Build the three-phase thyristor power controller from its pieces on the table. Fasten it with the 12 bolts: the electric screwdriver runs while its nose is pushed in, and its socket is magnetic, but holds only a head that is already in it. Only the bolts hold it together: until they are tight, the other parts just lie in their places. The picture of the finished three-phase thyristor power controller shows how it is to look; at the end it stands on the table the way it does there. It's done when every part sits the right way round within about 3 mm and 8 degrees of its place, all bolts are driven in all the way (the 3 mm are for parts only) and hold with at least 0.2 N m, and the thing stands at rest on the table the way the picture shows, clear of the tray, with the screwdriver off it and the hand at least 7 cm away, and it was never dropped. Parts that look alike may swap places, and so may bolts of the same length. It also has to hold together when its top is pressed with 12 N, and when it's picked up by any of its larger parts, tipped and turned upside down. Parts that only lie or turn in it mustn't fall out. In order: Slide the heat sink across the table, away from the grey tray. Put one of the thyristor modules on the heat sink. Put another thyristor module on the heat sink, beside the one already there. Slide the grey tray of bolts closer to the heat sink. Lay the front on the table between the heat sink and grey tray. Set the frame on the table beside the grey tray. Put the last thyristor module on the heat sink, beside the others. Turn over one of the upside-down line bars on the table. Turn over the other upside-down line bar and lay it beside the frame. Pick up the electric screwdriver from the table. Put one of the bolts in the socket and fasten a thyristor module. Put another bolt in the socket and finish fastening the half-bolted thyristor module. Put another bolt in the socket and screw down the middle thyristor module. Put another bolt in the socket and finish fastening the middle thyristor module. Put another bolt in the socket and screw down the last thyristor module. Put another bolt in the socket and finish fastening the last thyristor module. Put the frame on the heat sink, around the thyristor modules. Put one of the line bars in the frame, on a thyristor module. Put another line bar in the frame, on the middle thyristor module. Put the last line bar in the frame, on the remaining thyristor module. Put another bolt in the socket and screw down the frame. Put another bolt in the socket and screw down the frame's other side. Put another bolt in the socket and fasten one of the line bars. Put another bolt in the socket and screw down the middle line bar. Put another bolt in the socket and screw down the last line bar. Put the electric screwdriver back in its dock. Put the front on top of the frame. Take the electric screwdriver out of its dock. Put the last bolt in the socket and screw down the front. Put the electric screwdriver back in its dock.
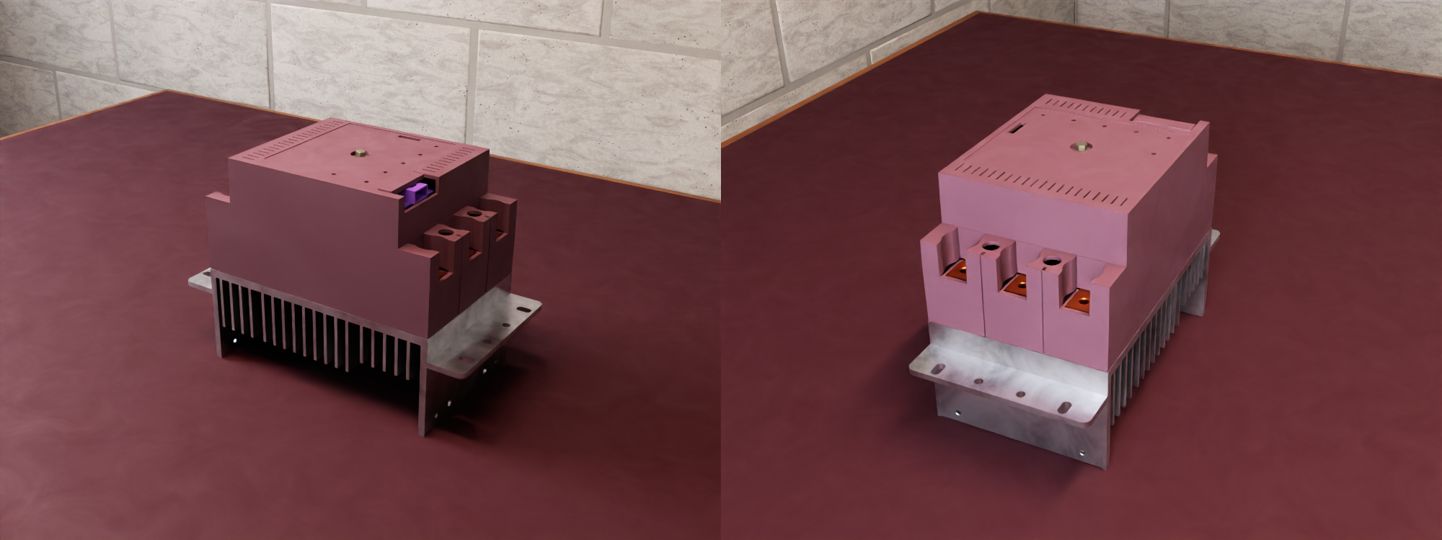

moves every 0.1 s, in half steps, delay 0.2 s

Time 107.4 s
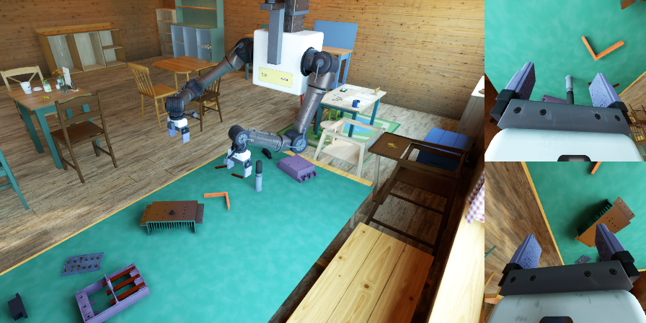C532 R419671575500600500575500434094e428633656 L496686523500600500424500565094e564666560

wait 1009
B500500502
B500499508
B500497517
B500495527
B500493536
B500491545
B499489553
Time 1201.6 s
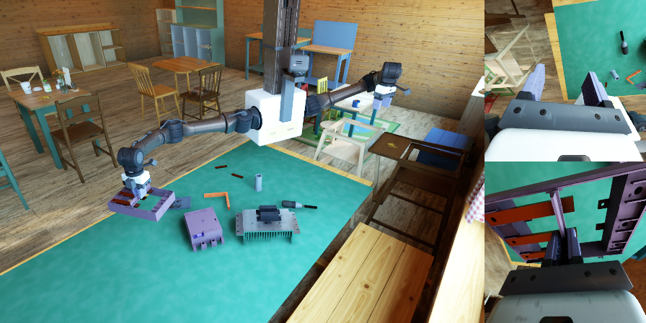C532 R398686479503600500596497473012e415651558 L672633587498600499413497451065e689621660

R609488507500442484500 L457510446488560508500
R611488507500440484500 L456510450485560508507
R610490508498440483500 L456510453485560508500e498500462
R612492509498442480500 L456510450484560507500
R610492508497442479500 L457510449482558506500
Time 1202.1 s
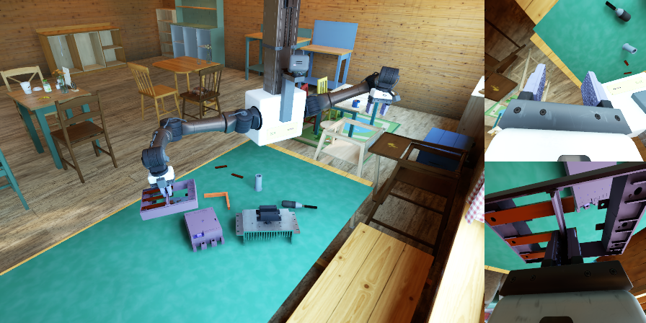C532 R426685481514599506596485525012e414650559 L660635574487599493401488503062e689621649

R613488508494442479500 L454510449482558506500
R613486508491442480500 L454508449481558505500
R612486509492444478500 L456508450479558503500e492506457
R612488512491444477500 L457510451477556502500
R612490512489444475500 L454510452477556502500
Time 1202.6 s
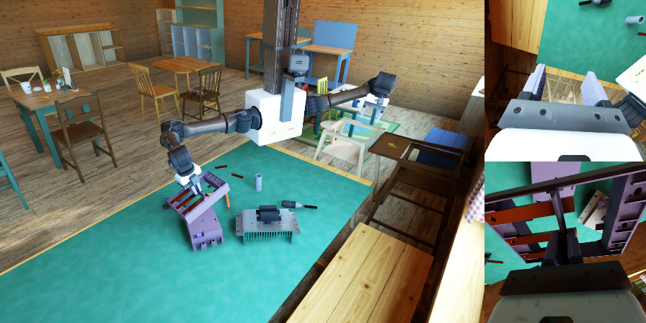C532 R455684484526596513566473570012e416652554 L648638561477597488418487556063e688622637

R610490511486446476500 L456508450475556502500
R610492511486446476500 L457508449475556502500
R610492511485446474500 L457508449473556501500
R609490510483446473500e534512456 L457510449472556500500
R609488507482448472500 L455510447470554499500
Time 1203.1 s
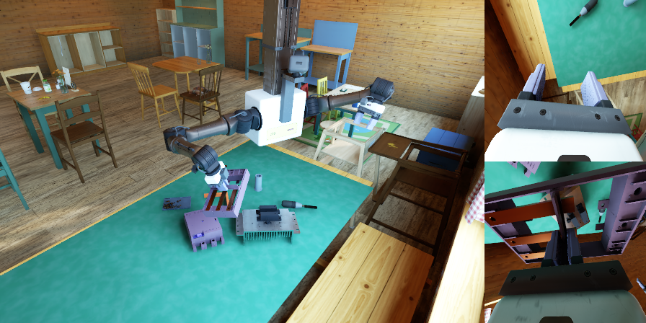C532 R481682487536591518523472593012e422656545 L638640549468593482452500588063e686626625

R607488506482450472500 L457508449470552499500
R606490507482450472500e545518452 L456508450470552499500
R607486508479450472500 L454508452468552497500
R607486508476452470500 L456510450467552496500
R609490510476452470500 L455510447464552496500
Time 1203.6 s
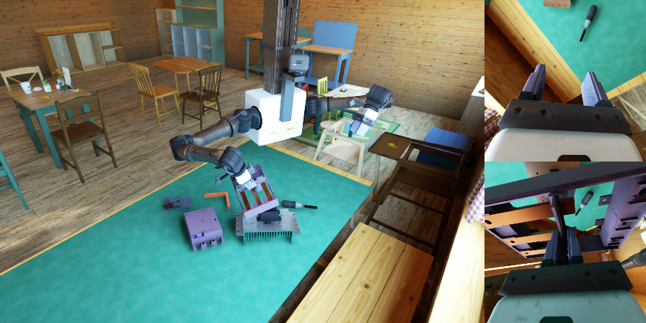C532 R513681490548584526467490594012e433661533 L625643535458588477505527596063e682631612

R608492511476454470500e560520456 L457510449464550496500
R610492511474454468500 L456510450463550495500
R610488508473456467500 L454510452463548495500
R609490507473458467500 L457510451461546494500e472520461
R609488507471458466500e576522464 L459512456467540493500
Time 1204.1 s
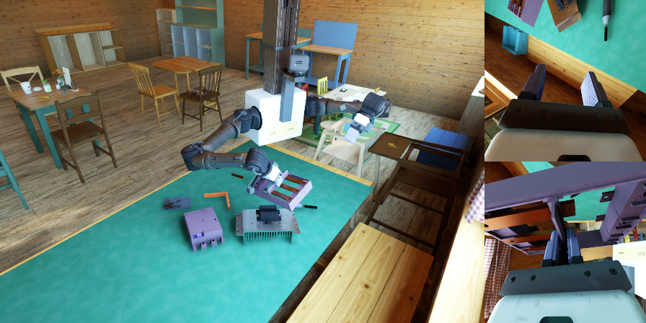C532 R541679493557576531432523570012e448666521 L613645522449582472547553570063e676638599

R609490507471460466500 L464520462475530495500
R596490504473466470500 L469524472484518497500
R576496503478472476500 L476526482
R548494501486482483500 L485516493
R521496499 L494508498
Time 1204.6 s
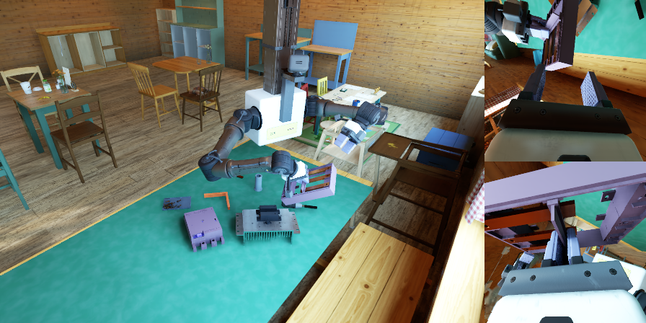C532 R569677496565567535424557532012e468673512 L603650511443577469567564537063e670644590

hold
hold
R498496499
hold
hold
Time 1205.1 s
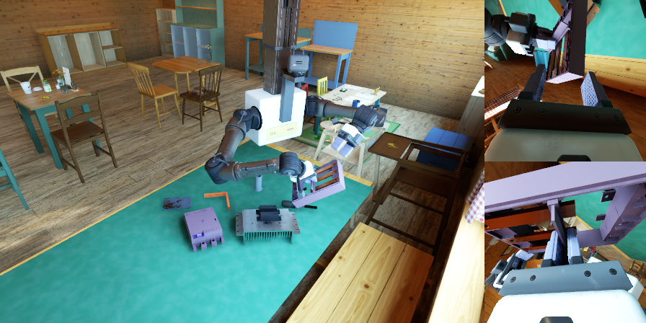C532 R575677496567565536426564522012e474675510 L601652511444576469567564536063e669645589

hold
hold
hold
hold
R500496500500500497500
hold
R498498499
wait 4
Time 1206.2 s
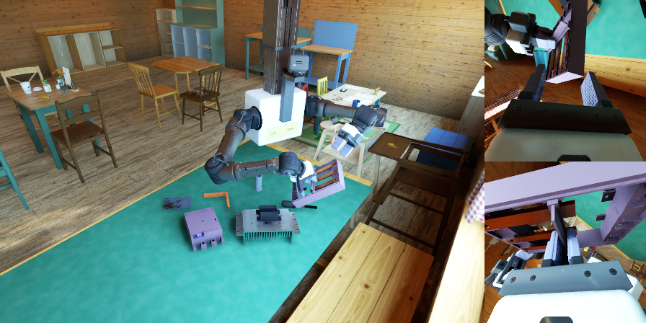C532 R575677496567565536427564522012e474675511 L601652511444576469567564536063e669645589

hold
hold
R501496498
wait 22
L500504497499502502500
L498514493493506502500
L495524488486512504500
L492534485482518506500
L491540482478520508500
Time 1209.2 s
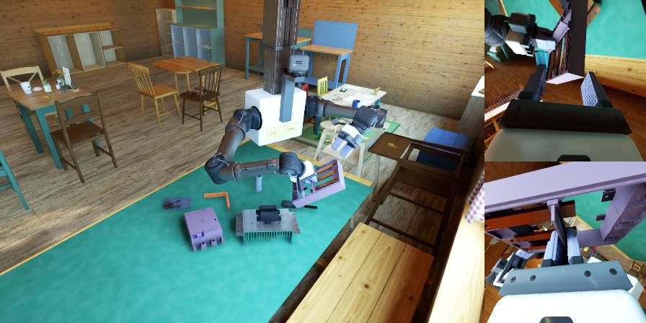C532 R575677496567565536427564522012e474675510 L601653510442575469567566534063e669646589

L491542480476520506500
L491540482478520508500
L487540484481518507500
L482538485485514506500
L475530487
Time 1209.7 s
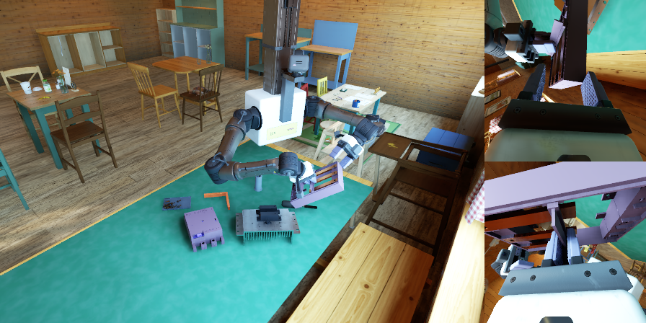C532 R574678495566566535425562523012e473675510 L600662506433566466567573509063e669659588

L471520491
hold
L474512497501506506460
L474510497501506506460
L474510497501504506460
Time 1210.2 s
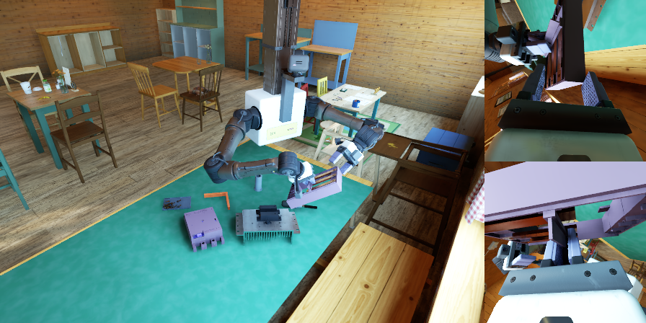C532 R573678495564568535424561522013e473674511 L599667504432564464568573501064e669663588

hold
L474508500501506508460
L470508499501506508460
L467508499501506508460
L464508499501506508462
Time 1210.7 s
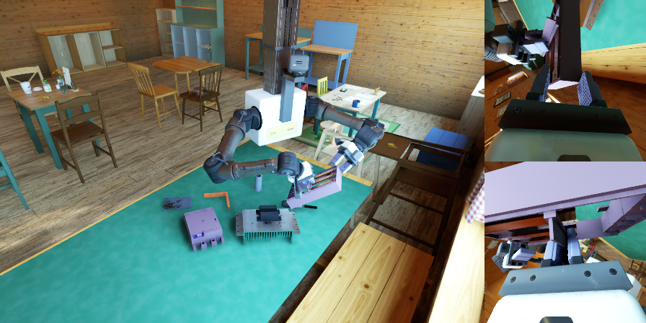C532 R572678495565567536424561522012e472674511 L600667503432564464569573501045e669663588

hold
hold
L466510498499508507500
hold
hold
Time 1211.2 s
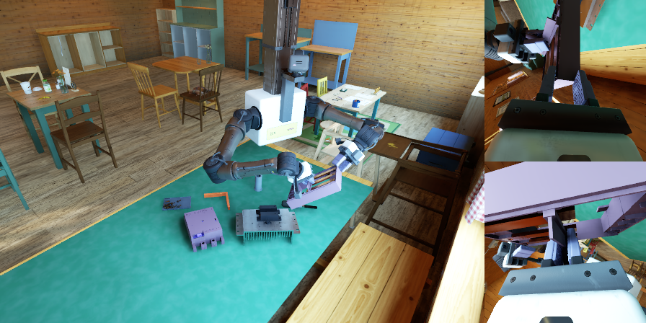C532 R572678494565567535424562522012e472674511 L601667504432564464568573502032e669663588

hold
hold
hold
hold
hold
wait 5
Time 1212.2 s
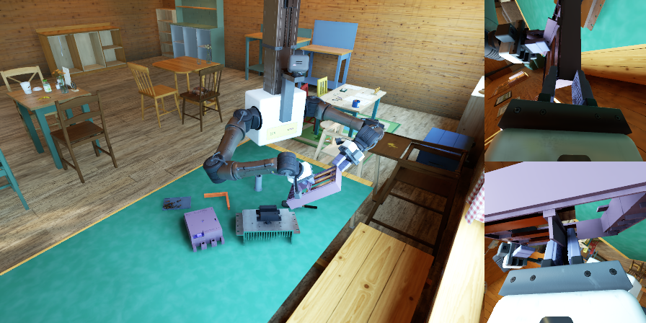C532 R572678494565567535424561522012e472674511 L600667504432563464568574501028e669663588

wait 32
L468512497502506504536
hold
hold
hold
hold
hold
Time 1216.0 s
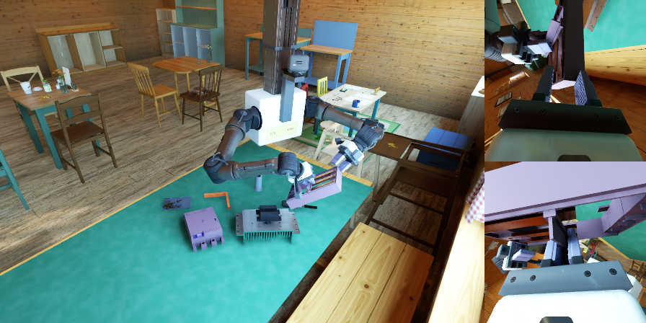C532 R572678495564568535424561522012e473674511 L600667504431563465567574501038e669663588

hold
L491496505e502500501
Re504502498 L510478513
L530464520
L545458521
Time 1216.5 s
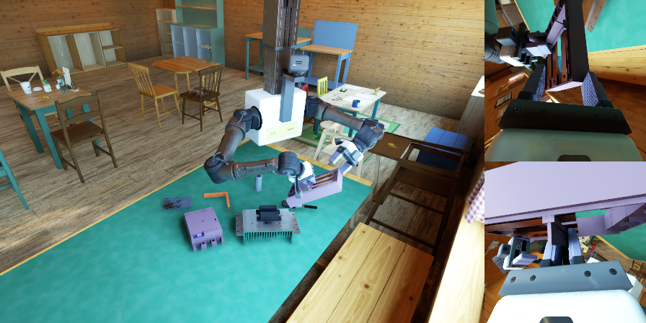C532 R573678495565567536424561522013e473674510 L599667504431564465568574501063e669662588

L537468515
L516484506
hold
L500498500
hold
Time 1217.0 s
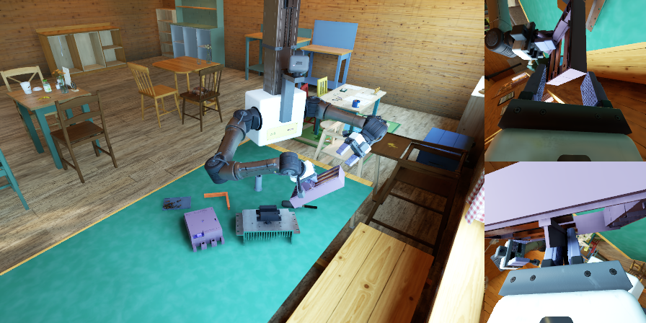C532 R575677496567564537427564522012e473674510 L607659508429562466566575500062e673660592

hold
hold
hold
hold
hold
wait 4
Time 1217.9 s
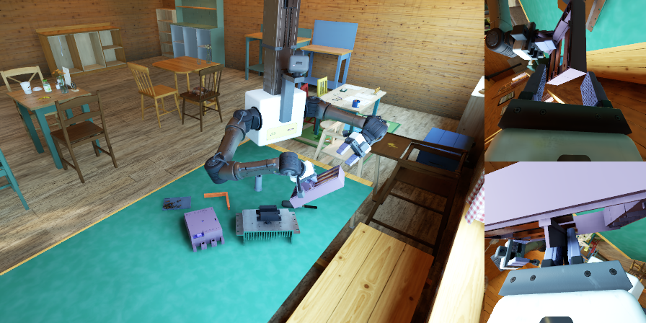C532 R575677496567564536427564522012e473674510 L607659508429562466566575500062e673660592

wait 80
R495498506 L495502506497500500516
R488502524500494500500 L486508523493500502500
R481506539500490500500 L478514539490500502500
R476508545498490499500 L476520545490500502500e523516532
R474508544500490497500 L476518545490500502500
R474508541501490498500 L474520544490500502500
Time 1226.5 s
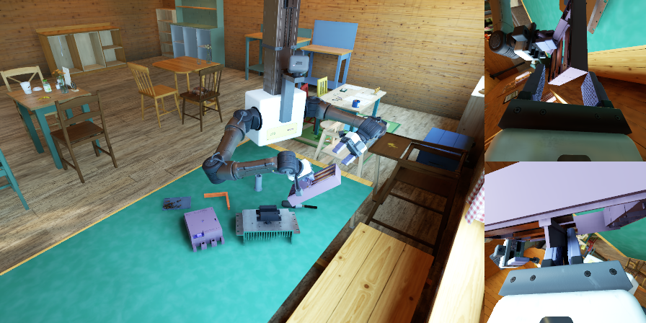C532 R572678502565565539425564519012e471675511 L604661514429559463565576496068e675663595

R476512542500490500500 L474522544490500502500
R474508544500490500500 L476520545489500501500
R474508544500488500500 L477520543489500501500
R474510541501488498500 L477520541492500501500e516510524
R476510542500490497500e473506511 L478518539492500501500
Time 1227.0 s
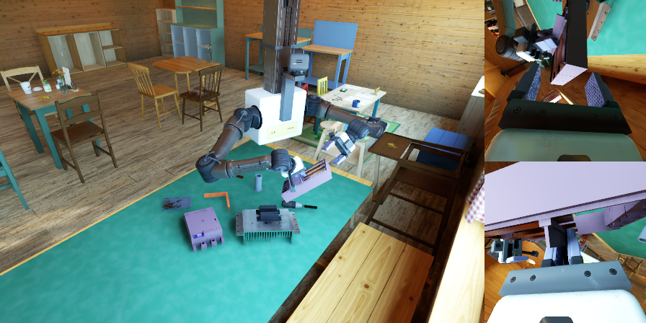C532 R566681513561565545424564512012e463676515 L597666526428555457564576489078e680667603

R476510542500490500500 L480516540490500502500
R473506542500490500500 L478514542490500502500
R471512541501490498500 L476520542490500502500
R475508536500492497500 L478516536490500502500
R486502520 L486510520
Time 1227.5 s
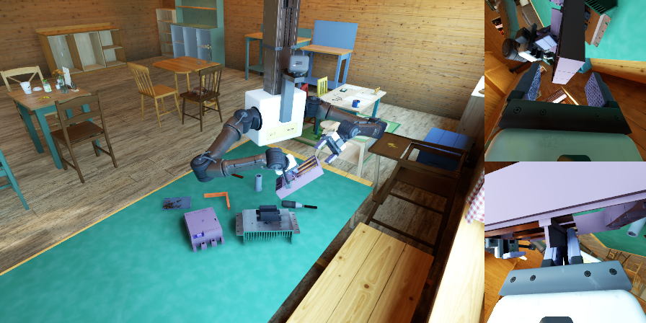C532 R559684525557565551423564505012e456677518 L591671536427550452563576482078e684671610

R497498503500498500500 L496502505
hold
R503496497
hold
hold
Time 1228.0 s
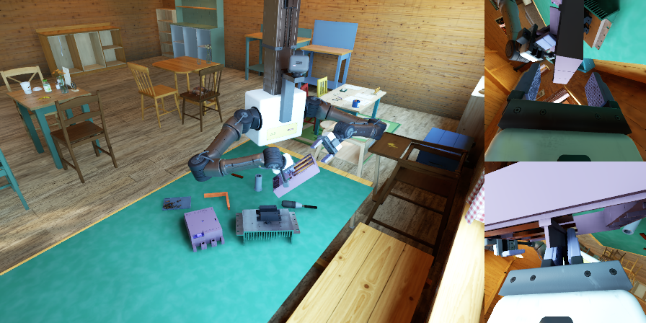C532 R556686528555565552423564502012e453678520 L589673540427547451562576480078e684673612

hold
hold
hold
hold
hold
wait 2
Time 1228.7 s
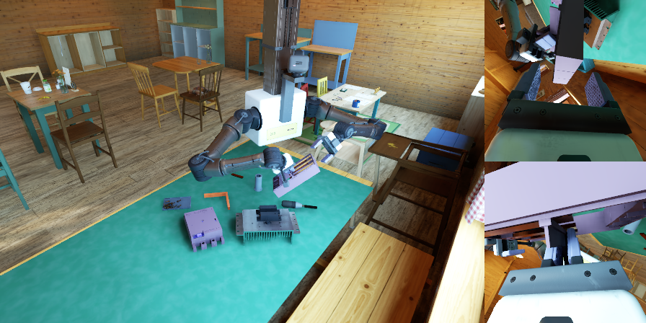C532 R556686528555565552423564502012e454678519 L589673540427547451562576480078e684673612

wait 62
L498500499
L491506495
L483512489
L474520481
L468524476498500499500
L464526475
L465522476
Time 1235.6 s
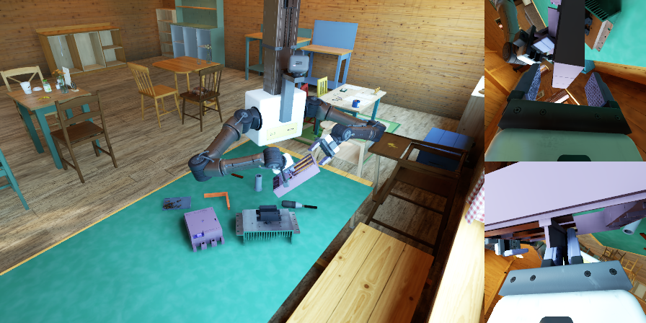C532 R556686528555565552423564502012e454678519 L586675538427547451562576480078e682674609

L473518480
L480512486
L491508492
hold
hold
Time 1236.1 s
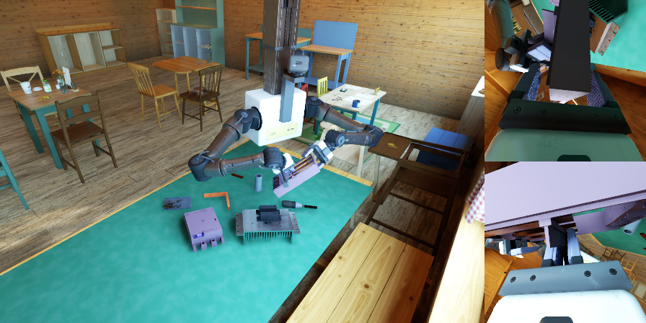C532 R556686528555565552423564502012e454678519 L577681533427547451563575480078e677678601

L500498500500500500460
L500498500500500500460
L500498500500502500460
hold
L501500498500500500460
L500500500500498500460
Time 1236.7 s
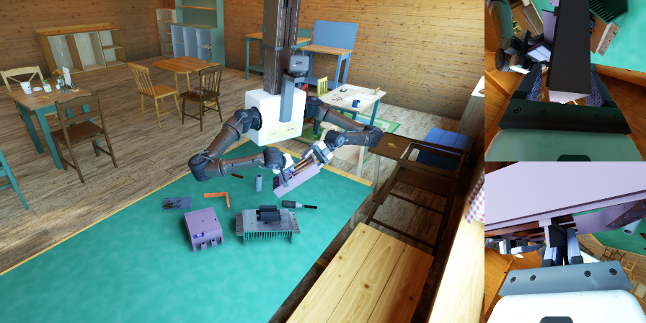C532 R556686528555565552423564502012e454678519 L577681533427547451563575479068e676678601

L500500500500500500460
L500500500500500500460
R500498500 L501500498500500500490
L501500498501500498490
L500500497501500498490
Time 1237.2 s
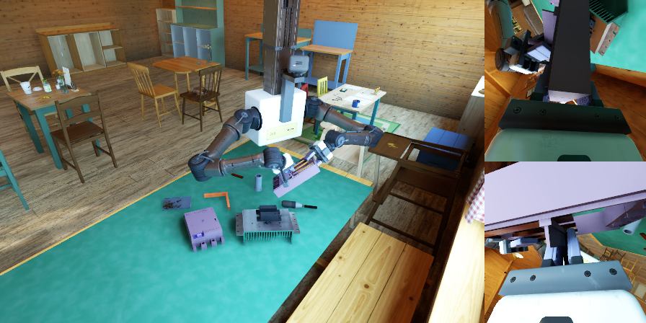C532 R556686528555565552423564502012e454678520 L577681533427547451562575479042e676678601

hold
hold
L500500500
hold
hold
L501500498498500499500
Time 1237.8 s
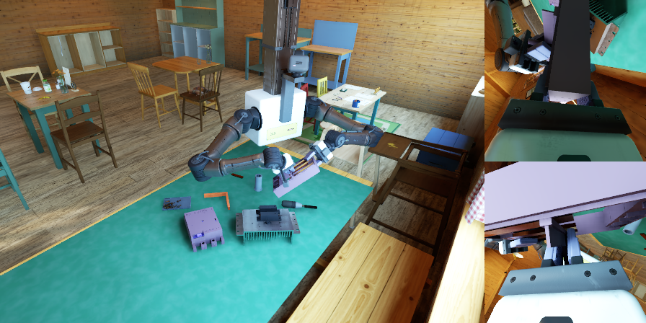C532 R556686528556565552423564502012e453678520 L577681533427548452563575480042e676678601

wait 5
R498498499500500500529
R500498497
R497496495
R489488488502500501500 L498496499
R480478481 L498492499498500506500
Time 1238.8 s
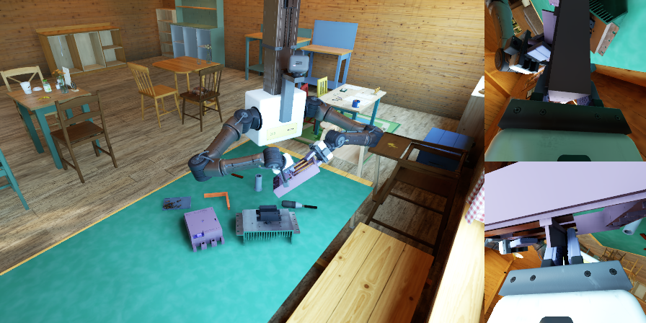C532 R556686529555565552423564502012e453678520 L577681533427548451563575479042e676678601

R472470474
R469464469
R467460468
R469462469
R475470474
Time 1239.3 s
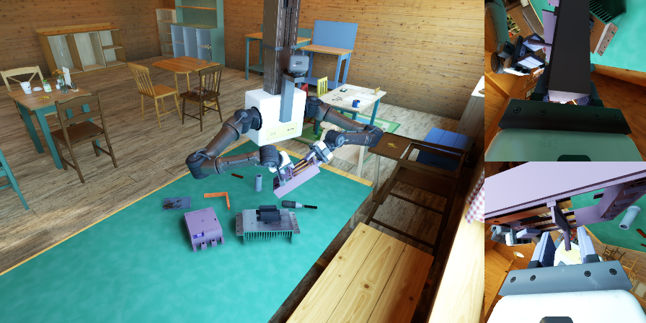C532 R552680524555565553423564503041e451675520 L577681532427549451563575480042e676678600

R484480484 L500496500496500505500
R492490494
Re497492500
hold
hold
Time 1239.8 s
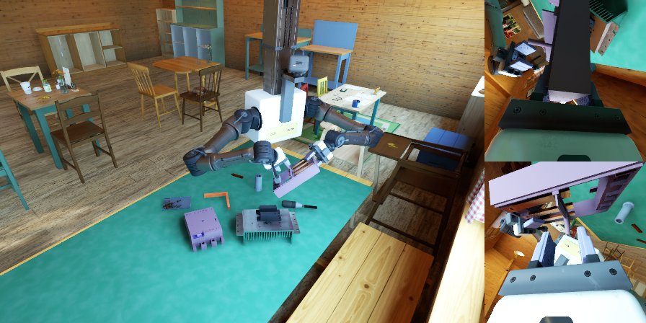C532 R545673518555565553423564502041e449672521 L577681532427548451563575479042e676678601

R501500498
L500498500
hold
hold
hold
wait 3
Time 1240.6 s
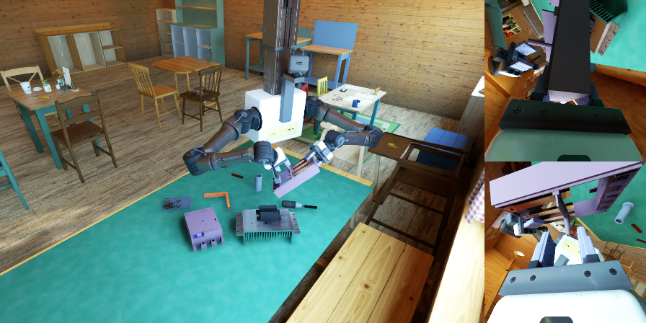C532 R545673518555565553423564502041e448671521 L577681533427548451563575479042e676678601

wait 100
B500500499
B500500495
B500500490
B500500484
B501500479
B501500474
B501501469
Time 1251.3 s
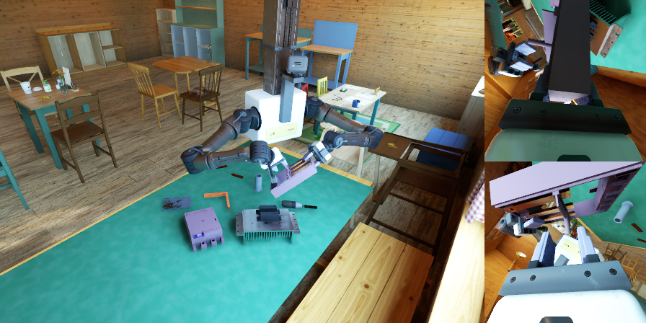C532 R542673518557565551423564505041e445671524 L574681532425548453562575477042e675678597

B501501464
B501500460
B501500456
B501501450
B502502446
